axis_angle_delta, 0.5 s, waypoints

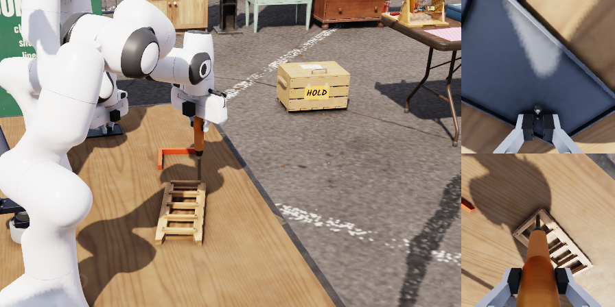R 506 128 226, 1 1 -100, 52 -85 0, 34. L 278 643 18, 0 0 -100, 75 66 0, 10. Camera 111 -1511 940, 26 86 -43, 96 -28 2

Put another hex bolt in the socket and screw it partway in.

right position: -0.1 -0.1 -0.5; rotation: 1.00 -0.03 -0.05 0.2; gripper: 0.0
left position: 0.0 0.0 -0.3; rotation: 0.33 0.22 -0.92 0.1; gripper: 1.9
